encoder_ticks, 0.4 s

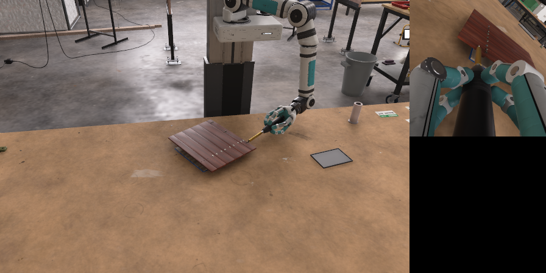R joints -40 86 86 -79 79 -80, 531 75 65, 49 -85 -21, -86 -42 -30, 27, tips 0 -22 144, 19 -6 144, 12 17 145, -13 18 145, -22 -7 144. Torso joints 822. Base. Camera 1743 -397 864, -82 11 -56, 14 99 0
1598,3027,3025,1144,2950,1135,27,0,-22,144,19,-6,144,12,17,145,-13,18,145,-22,-7,144,822,0,0,2048

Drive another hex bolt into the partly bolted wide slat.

1608,3027,3028,1134,2948,1138,12,-3,-3,134,1,5,132,-5,-5,127,5,-10,121,9,4,121,822,0,0,2048
